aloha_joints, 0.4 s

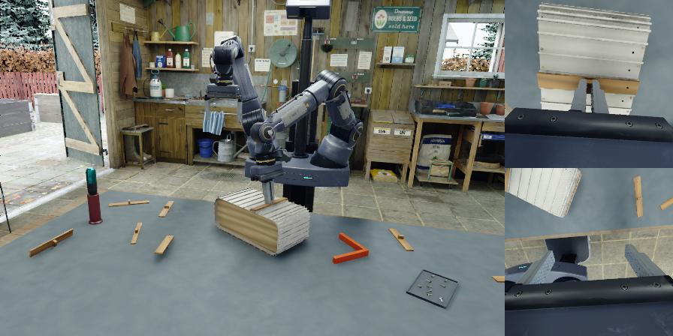R joints -2 -1 5 101 -20 83 10, 360 -264 379, 0 0 -100, 0 -100 0, 110. L joints -27 64 6 67 -36 65 -71, 547 -43 143, 9 15 -98, 85 -52 0, 7. Torso joints 532. Base. Camera 1640 137 567, -94 -21 -28, -22 97 3
[-0.480, 1.121, 0.097, 1.168, -0.631, 1.130, -1.243, 0.06, -0.029, -0.021, 0.096, 1.767, -0.347, 1.449, 0.176, 1.00, 0.532, 0.000, 0.000, 0.000]

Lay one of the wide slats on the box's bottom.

[-0.446, 1.112, 0.127, 1.172, -0.603, 1.114, -1.277, 0.00, -0.029, -0.021, 0.096, 1.767, -0.347, 1.449, 0.176, 1.00, 0.532, 0.000, 0.000, 0.000]
